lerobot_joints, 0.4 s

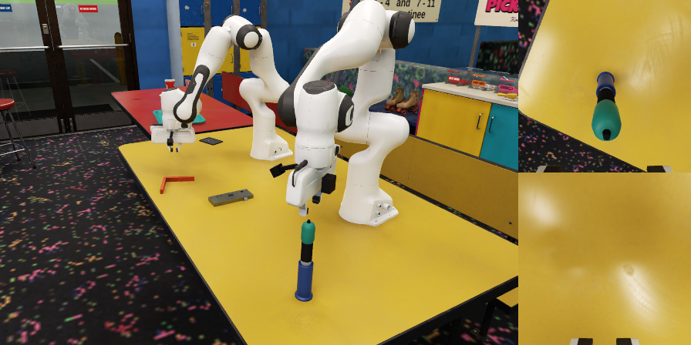R joints 42 21 -45 144 35 25 -97, 510 -421 83, 0 0 -100, 90 -44 0, 17. L joints -43 -1 10 129 0 52 -93, 496 640 275, 0 0 -100, -87 -50 0, 60. Camera 1016 1326 711, -45 -81 -39, -88 48 1
{"right_j1.pos": 42.3, "right_j2.pos": 20.6, "right_j3.pos": -44.5, "right_j4.pos": 144.0, "right_j5.pos": 35.4, "right_j6.pos": 25.2, "right_j7.pos": -96.7, "right_grip.pos": 21, "left_j1.pos": -43.2, "left_j2.pos": -1.4, "left_j3.pos": 10.5, "left_j4.pos": 129.1, "left_j5.pos": 0.3, "left_j6.pos": 52.0, "left_j7.pos": -92.8, "left_grip.pos": 75}

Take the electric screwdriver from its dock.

{"right_j1.pos": 33.6, "right_j2.pos": 16.5, "right_j3.pos": -46.6, "right_j4.pos": 149.4, "right_j5.pos": 32.0, "right_j6.pos": 22.2, "right_j7.pos": -118.0, "right_grip.pos": 17, "left_j1.pos": -43.2, "left_j2.pos": -1.4, "left_j3.pos": 10.5, "left_j4.pos": 129.1, "left_j5.pos": 0.2, "left_j6.pos": 52.1, "left_j7.pos": -92.8, "left_grip.pos": 75}
